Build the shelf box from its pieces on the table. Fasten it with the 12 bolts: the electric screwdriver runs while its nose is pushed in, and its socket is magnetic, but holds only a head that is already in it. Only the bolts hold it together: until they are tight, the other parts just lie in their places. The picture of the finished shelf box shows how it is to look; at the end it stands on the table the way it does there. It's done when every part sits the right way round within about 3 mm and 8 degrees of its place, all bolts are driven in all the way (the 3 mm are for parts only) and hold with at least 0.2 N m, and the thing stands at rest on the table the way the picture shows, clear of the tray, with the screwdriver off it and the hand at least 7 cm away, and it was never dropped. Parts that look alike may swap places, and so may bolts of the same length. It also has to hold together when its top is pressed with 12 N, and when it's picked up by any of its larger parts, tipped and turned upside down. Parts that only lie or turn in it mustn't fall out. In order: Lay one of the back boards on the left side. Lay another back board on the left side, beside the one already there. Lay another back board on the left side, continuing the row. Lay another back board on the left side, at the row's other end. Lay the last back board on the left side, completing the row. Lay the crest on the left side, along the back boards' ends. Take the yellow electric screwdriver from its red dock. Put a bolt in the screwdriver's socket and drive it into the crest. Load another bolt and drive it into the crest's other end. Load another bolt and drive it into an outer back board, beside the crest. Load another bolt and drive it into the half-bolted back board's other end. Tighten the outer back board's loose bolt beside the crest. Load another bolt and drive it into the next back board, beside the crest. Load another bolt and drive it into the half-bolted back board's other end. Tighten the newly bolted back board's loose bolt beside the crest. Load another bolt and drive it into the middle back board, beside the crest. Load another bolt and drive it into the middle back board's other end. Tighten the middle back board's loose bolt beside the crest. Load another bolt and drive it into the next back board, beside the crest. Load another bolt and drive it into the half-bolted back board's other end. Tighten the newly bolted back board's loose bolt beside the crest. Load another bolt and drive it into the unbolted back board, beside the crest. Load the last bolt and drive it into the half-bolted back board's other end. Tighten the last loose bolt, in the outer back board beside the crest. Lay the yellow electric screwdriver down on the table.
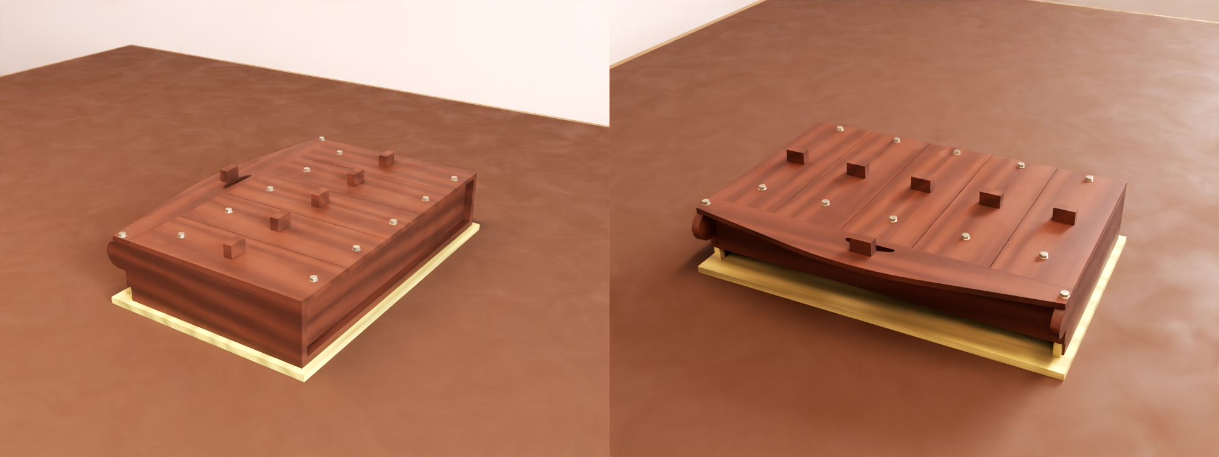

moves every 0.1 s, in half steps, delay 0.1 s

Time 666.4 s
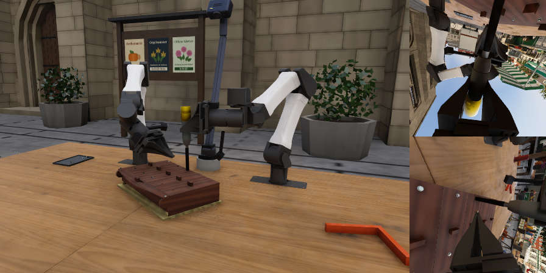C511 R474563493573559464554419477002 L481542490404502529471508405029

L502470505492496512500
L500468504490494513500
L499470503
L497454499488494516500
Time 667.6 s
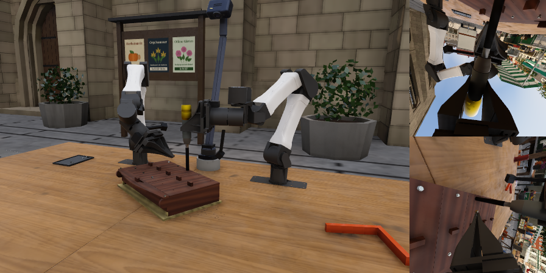C511 R474563493573559464554419477002 L481539490404500526474506404029

L496376500469500544500
L496372500467500545500
L496370500
hold
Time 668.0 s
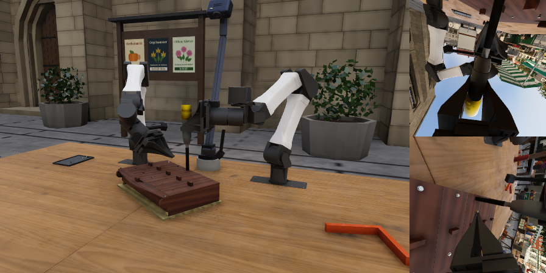C511 R474563493573559464554419477002 L481539490404500526474506404029

hold
L502396504
L510420513479504527500
L519432518481506521500
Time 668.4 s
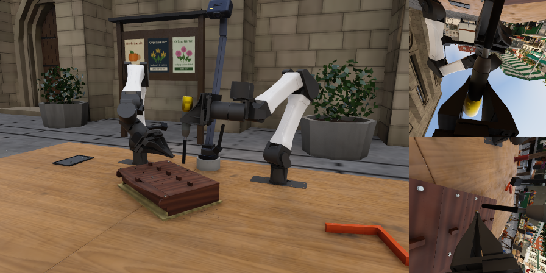C511 R475563493573559464554419477002 L481532490404493527473498404029

L526440524482508519500
L525448522
hold
L512468512490504511500
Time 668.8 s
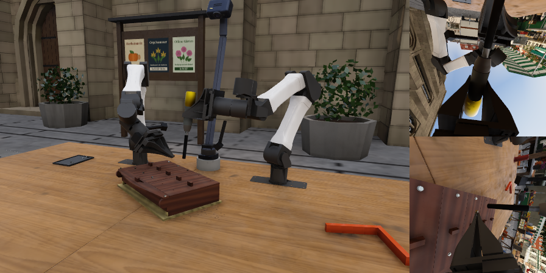C511 R474563493573559464554419477002 L483528492405490529472494404029

L507474506
hold
hold
hold
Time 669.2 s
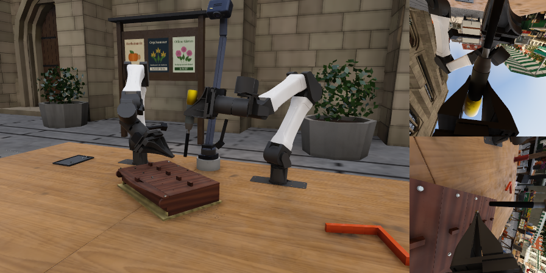C511 R475563493573559464554419477002 L484528493405490530470493405029

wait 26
R495498493498506501500 L499460498489500514500
R483498481498514501500 L491442489484500518500
R465498465496528502500 L474430474481500521500
R444498446497544503500 L451426458480502520500
R418498433497558503500 L428426440482502519500
R402496427496568502500 L412432423482502519500
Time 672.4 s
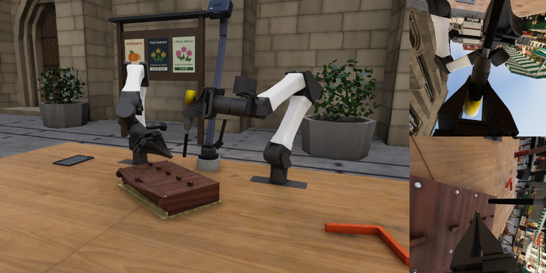C511 R472563491570559460552419473002 L482528492405491531469494405029

R395494430496570500500 L401446414484502518500
R398494438496566500500 L397464410485502515500
R414494453496554500500 L401478414488502512500
R435494465496540500500 L415486426490502511500
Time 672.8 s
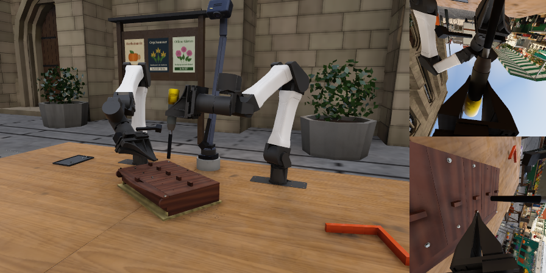C511 R459563482555560442543420459002 L469527481406493532468495405029

R456494480496528500500 L432486440492502512500
L453484457492502512500
L469478470492504512500
L481466478
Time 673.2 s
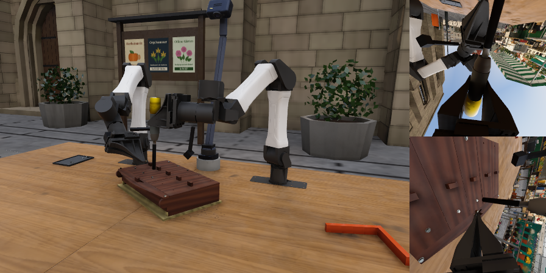C511 R451563478546559434537420453002 L458534472405496532468500405029

L488456483
hold
hold
hold
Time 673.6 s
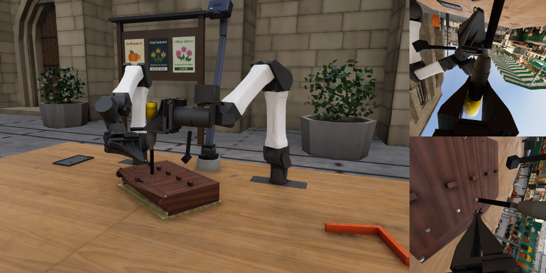C511 R451563478545559433536419453002 L456537471406498533467503406029

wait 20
L493452488
R497496499498500501500 L492470491492500512500
R502496499 L490490493494500507500
R502496499500498500500 L490496493496500506500
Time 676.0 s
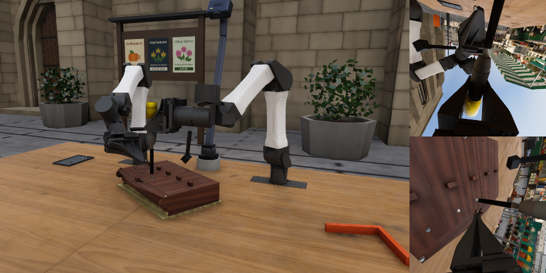C511 R451563478545559433536419453002 L456536471406497533466502406029

L490496493496500506500
L491496495495500504500
L494496496497500503500
L496504495500500500500
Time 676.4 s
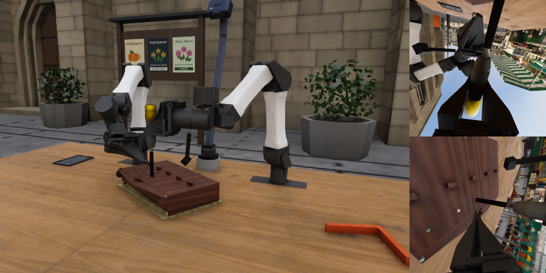C511 R451563478545559433536419453002 L456539471406498534466504406029

L498512495501498497500
L498514486501494497500
L498514477499492498500
L500512474500490500500
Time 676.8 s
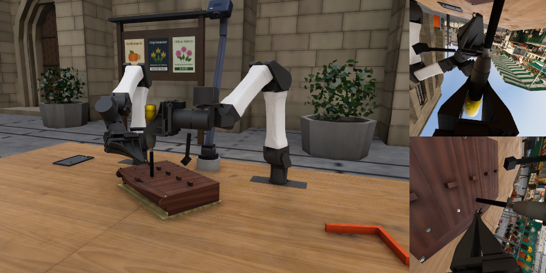C511 R451563478545559433536419453002 L456539471406499533467504406029

L500512474
L500512474
hold
L498512477
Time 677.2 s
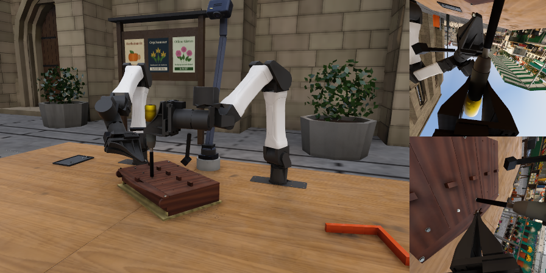C511 R451563478545559433536419453002 L456539470405499533467504406029

hold
hold
hold
hold
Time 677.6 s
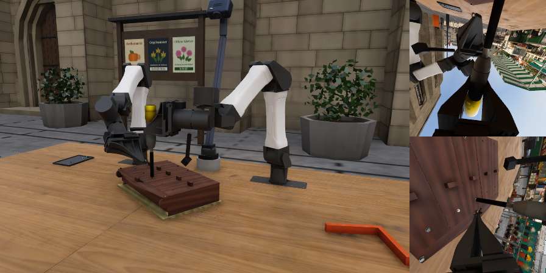C511 R451563478545559433536419453002 L456539470405499533467504406029

hold
hold
hold
hold
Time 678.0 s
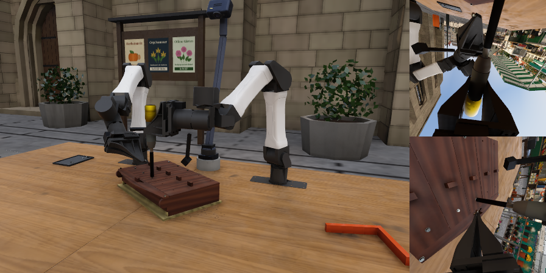C511 R451563478545559433536419453002 L456539470405499533467504406029

hold
hold
hold
hold
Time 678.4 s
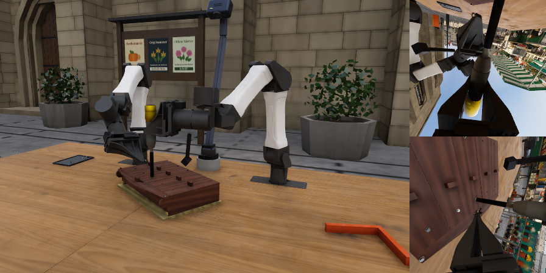C511 R451563478545559433536419453002 L456539470405499533467504406029

hold
hold
hold
hold
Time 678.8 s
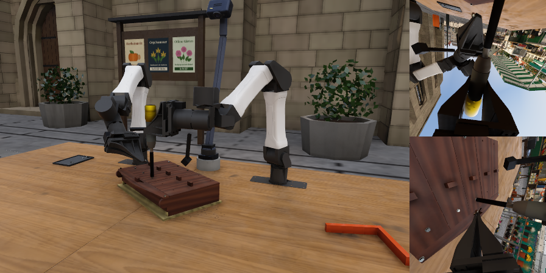C511 R451563478545559433536419453002 L456539470405499533467504406029

L498512481
L497514488499496498500
L499534494505496491500
L504574498516498478500
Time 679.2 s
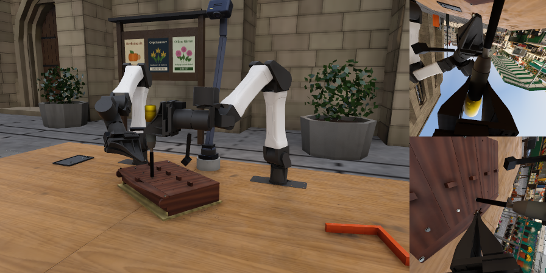C511 R451563478545559433536419453002 L456539470405499533467504406029

L511608506526498465500
L519638513536500453500
L524652520540500447500
L524650520540500447500
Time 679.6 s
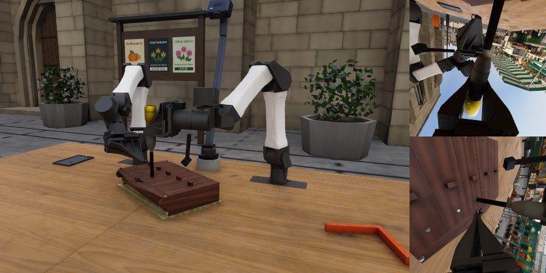C511 R451563478545559433536419453002 L456540470406500533467505406029

L526648519
L527646521
hold
L526644519539500450500
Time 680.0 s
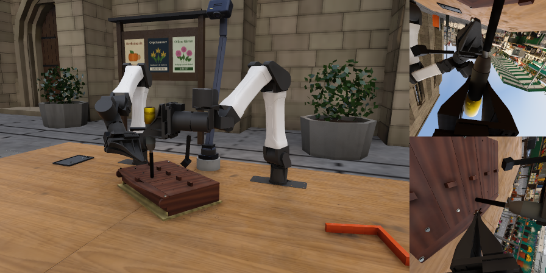C511 R451563478545559433536419453002 L456541470406500533467506406029

hold
hold
L526644519
hold
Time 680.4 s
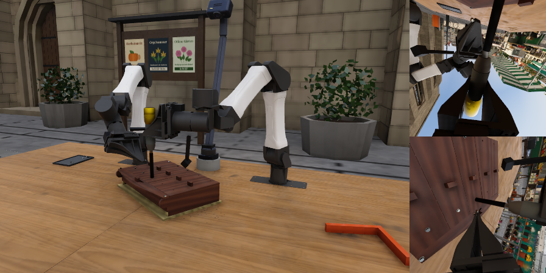C511 R451563478545559433536419453002 L456542470406500533467507406029

L526644519
hold
L528646518
hold
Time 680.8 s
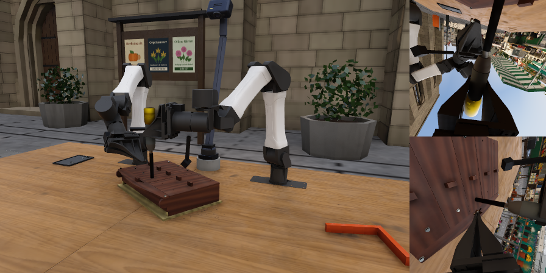C511 R451563478545559433536419453002 L455542470406501533467507406029

L529644520539498450500
L527646521
hold
hold
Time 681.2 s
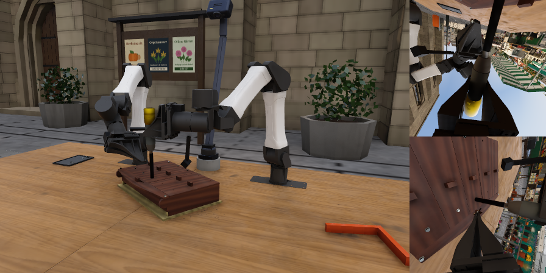C511 R451563478545559433536419453002 L455542470406501533467507406029

hold
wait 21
L524616516531500460500
L513558505515500480500
L507504501501498497500
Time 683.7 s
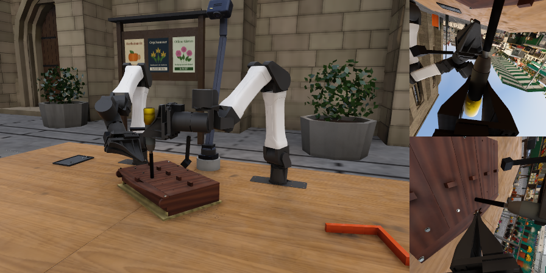C511 R451563478545559433536419453002 L455542470405500533468507406029

L505464502490496511500
L505444502486494517500
L504448500486492517500
L504440498485490520500
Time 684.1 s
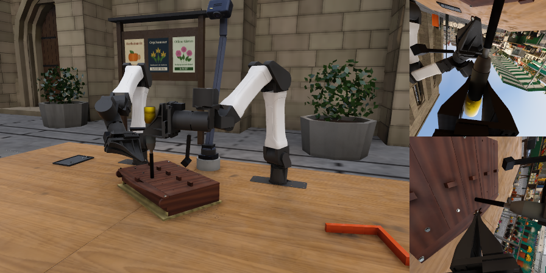C511 R451563478545559433536419453002 L456540470405499532468505406029

L500420496480492524500
L499402494476494530500
L499384494472496536500
L500372496469496540500
L501362497468496542500
L501354497465496546500
L501348497464496547500
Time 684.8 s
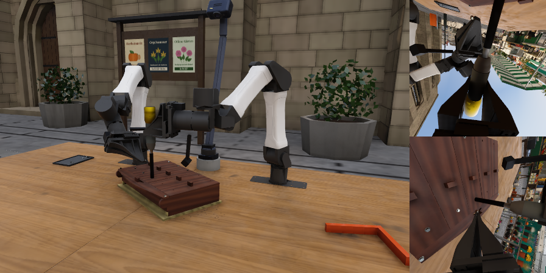C511 R451563478545559433536419453002 L455539470405498530470505405029

L504348500
L508360503468498540500
L512386508474500531500
L516412512481502521500
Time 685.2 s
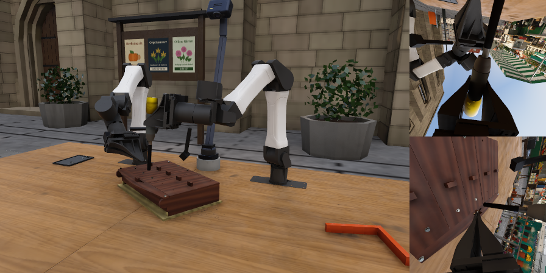C511 R451563478545559433536419453002 L456532470405493530470497405029

L516426512484502518500
hold
L513438510
L510442509487502515500
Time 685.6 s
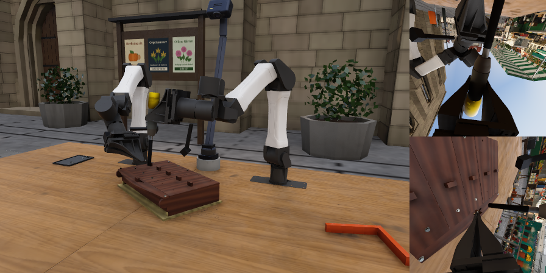C511 R451563478545559433536419453002 L457529471405492531469495405029

hold
hold
hold
hold
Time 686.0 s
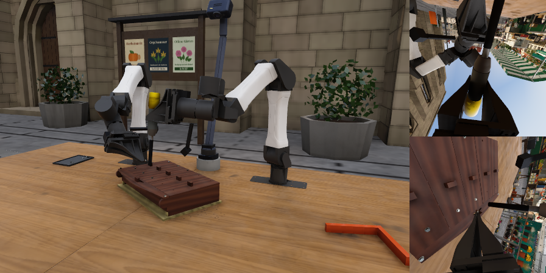C511 R451563478545559433536419453002 L457529471405492531469496405029

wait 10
R501496502504502494500 L498438496488496518500
R497494503516506482500 L478432479494484522500
R487492506530518465500 L454422461503468527500
R467492506548532446500 L429410444514452533500
R445492500562546431500 L406400436524440540500
R429494496570556421500 L395394435535432546500
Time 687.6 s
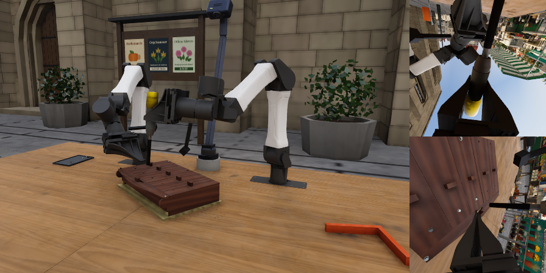C511 R449563478547560435527421445002 L455528469403491524476500403029

R420496496573560413500 L397392438542428551500
R416498498574564409500 L403390444549428557500
R414500498572564405500 L415390455550432559500
R410498498569566404500 L429396468548440560500
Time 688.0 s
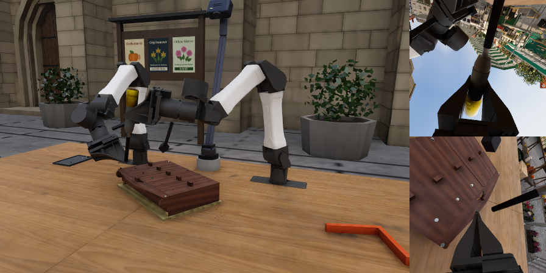C511 R436564477549563440485438423002 L439526464402482495502517401029

R407498497563564405500 L443406479539450555500
R405496498555562411500 L457418491531462550500
R412496499543554424500 L465432496521474543500
R432496499532540442500 L475442498512484536500
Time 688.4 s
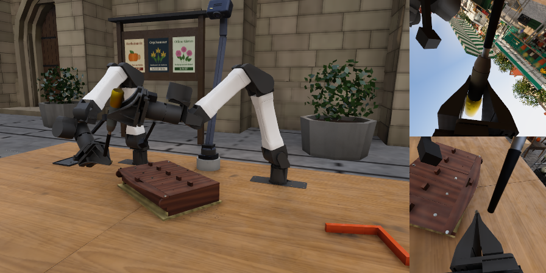C511 R422567477554560442443476422002 L428525463408476469521537410029

R455494496518526462500 L481444497505490531500
R475492493 L488438499
L493426499498498529500
L495416502
